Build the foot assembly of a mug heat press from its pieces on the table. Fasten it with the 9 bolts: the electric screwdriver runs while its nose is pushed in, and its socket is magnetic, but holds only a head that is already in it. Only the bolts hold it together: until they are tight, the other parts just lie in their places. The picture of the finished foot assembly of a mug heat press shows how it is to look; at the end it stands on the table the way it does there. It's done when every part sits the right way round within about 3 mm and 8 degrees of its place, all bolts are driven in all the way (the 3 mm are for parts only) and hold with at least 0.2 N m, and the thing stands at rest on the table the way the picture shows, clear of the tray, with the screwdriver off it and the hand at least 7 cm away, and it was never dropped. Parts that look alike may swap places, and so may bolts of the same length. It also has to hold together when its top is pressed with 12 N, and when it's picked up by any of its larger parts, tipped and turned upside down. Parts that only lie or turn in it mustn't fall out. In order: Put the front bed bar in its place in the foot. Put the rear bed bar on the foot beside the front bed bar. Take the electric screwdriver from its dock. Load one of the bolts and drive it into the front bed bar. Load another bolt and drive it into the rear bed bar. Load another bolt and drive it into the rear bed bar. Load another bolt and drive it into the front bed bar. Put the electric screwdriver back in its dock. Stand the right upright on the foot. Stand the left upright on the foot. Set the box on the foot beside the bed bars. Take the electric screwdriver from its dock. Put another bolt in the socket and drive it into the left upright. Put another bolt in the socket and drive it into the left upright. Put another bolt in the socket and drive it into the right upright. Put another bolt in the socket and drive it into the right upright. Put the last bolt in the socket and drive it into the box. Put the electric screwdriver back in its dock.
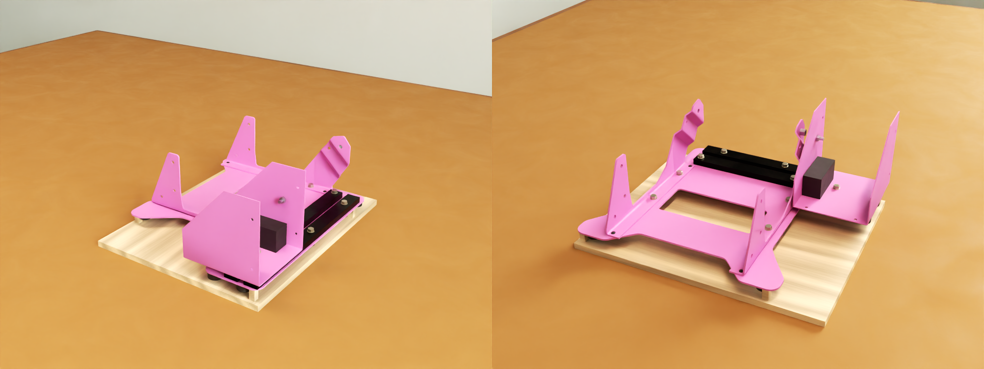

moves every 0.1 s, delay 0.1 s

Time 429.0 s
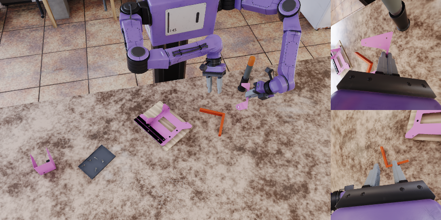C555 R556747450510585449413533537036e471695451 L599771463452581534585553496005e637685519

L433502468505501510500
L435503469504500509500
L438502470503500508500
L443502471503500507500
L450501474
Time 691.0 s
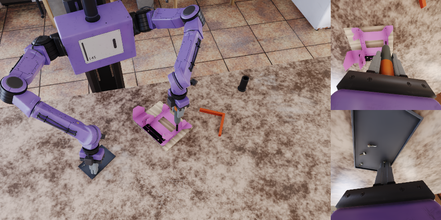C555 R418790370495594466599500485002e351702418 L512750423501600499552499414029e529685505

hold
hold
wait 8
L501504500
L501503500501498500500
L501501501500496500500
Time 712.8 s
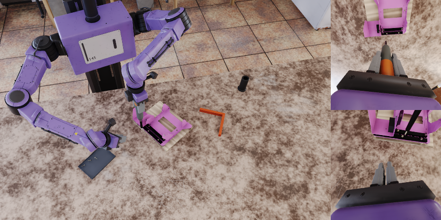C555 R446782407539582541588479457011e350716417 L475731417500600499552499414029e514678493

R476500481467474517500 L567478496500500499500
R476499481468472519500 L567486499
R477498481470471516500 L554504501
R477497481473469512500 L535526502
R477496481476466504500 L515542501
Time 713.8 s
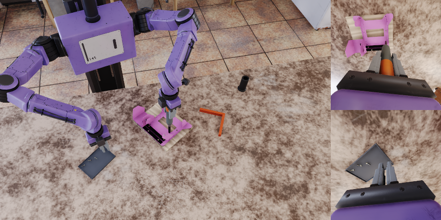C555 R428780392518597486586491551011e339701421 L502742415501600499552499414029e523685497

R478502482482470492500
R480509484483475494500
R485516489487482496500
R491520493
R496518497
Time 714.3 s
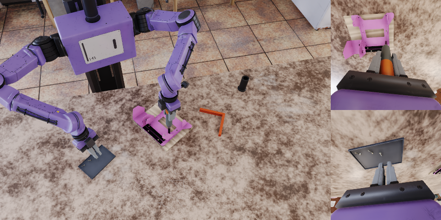C555 R420783385535590475561499580011e326705425 L502744415501600499552499414029e523686497

hold
hold
R500501501500500500500
hold
hold
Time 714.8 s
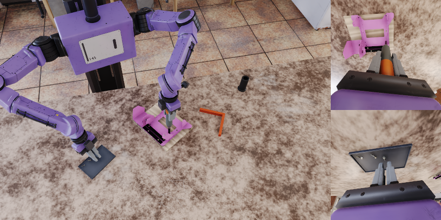C555 R420787385536590474559500581011e326706425 L502744415501600499552499414029e523686497

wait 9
R499500500
hold
hold
L501500499
L502502497
L503504497
L502504498
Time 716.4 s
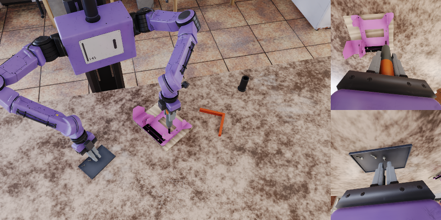C555 R419787385536590474559500581011e326706425 L503745415501600499552499414029e523686497

L501504499
L500503500
hold
L500502500
hold
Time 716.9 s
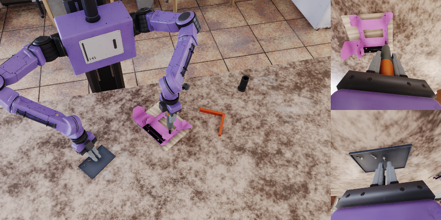C555 R419787385536590474559500581011e326706425 L503747414501600499552499414029e523687496

L500502501
hold
L500502501
hold
L500502500
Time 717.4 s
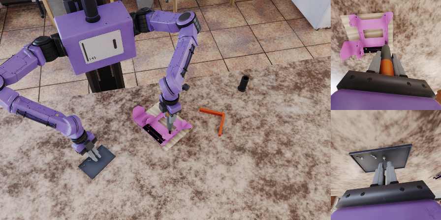C555 R419787385536590474559500581011e326706425 L503748414500600499552499414029e523687496

hold
L500501500
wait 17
L500503500
L500504500
hold
L500504500
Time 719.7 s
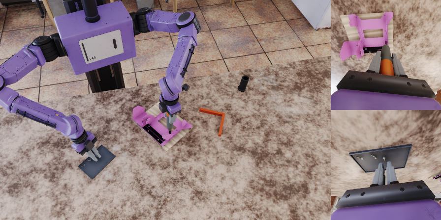C555 R419787385536590474559500581011e326706425 L503748414501600499552499414029e523687496

L500504500
hold
L500504500
L500505500
hold
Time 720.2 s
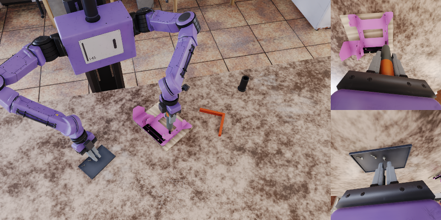C555 R419787385536590474559500581011e326706425 L503748414501600498552498414029e523688496

hold
hold
hold
hold
hold
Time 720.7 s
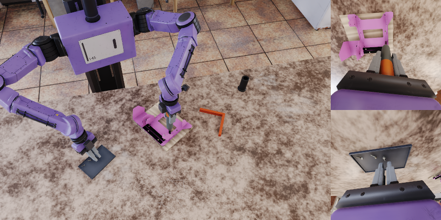C555 R419787385536590474559500581011e326706425 L503749414501600498552498414029e523688496

hold
hold
hold
L501504500
L500505500
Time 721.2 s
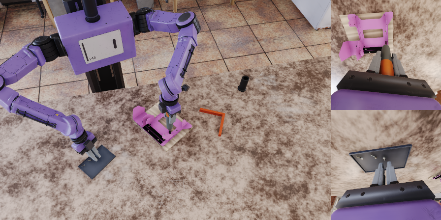C555 R419787385536590474559500581011e326706425 L503749414501600499551498414029e523688496

hold
hold
R500502500
R500504500
R499506500500499500500 L500505500
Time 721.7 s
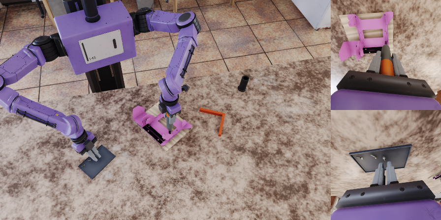C555 R419787385536590474559500581011e326706425 L503749414501600498552498414029e524688496

R499507500
R500506499
R500505499
L501504500
R500503500
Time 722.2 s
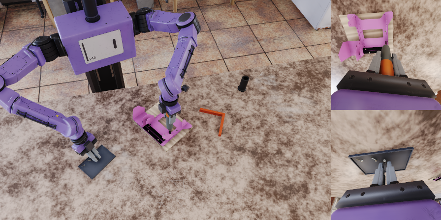C555 R419789385536590474558500581011e326707425 L503749414501600498552498414029e524688496

R500503500 L501505500
R500504500 L500505500501500500500
R500504500
R500504499
hold
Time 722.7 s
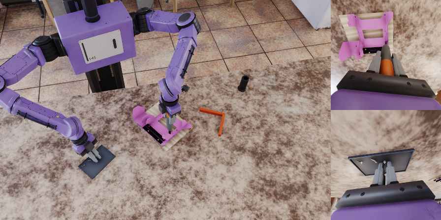C555 R419790385536590474558500581011e327707425 L503750414501600499552498414029e524688496

R500500500
hold
hold
hold
R501500499
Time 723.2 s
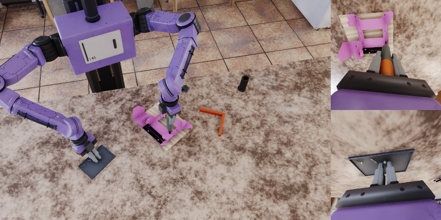C555 R419790385536590474558500581011e326707425 L503750414501600499552498414029e524688496

hold
L501505500
hold
R501500499
hold
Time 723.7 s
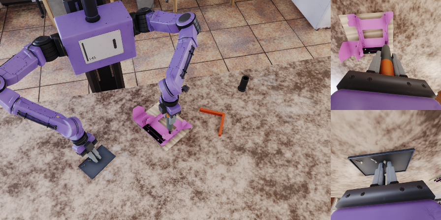C555 R419790385536590474558500581011e327707425 L503750414501600499552498414029e524688495

R502500498
R501500499
L500505500
hold
hold
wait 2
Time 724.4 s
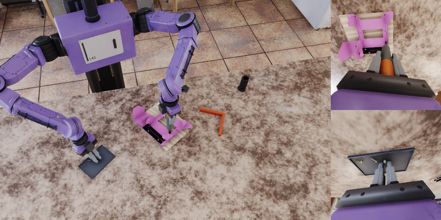C555 R419790385536590474558500581011e327707425 L503750414501600499552498414029e523688495

hold
R501501500500500500489
hold
R500502500
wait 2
L500506500
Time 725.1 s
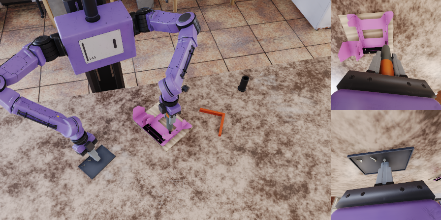C555 R420789385537589474558500581000e327707425 L503750414501600498552498414029e524688495

hold
hold
hold
hold
R500504500501500501514
